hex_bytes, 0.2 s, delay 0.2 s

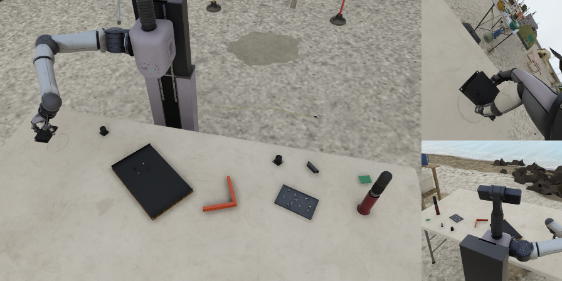R -709 1009 929, 1 100 0, -98 1 21, 54, tips 12 6 105, 19 73 106, 5 73 105, -9 36 47. Base. Camera 1125, -1 76 65, 100 1 0

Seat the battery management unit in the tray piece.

80080880380080080080D80080080080080080080080080080080080080382D800
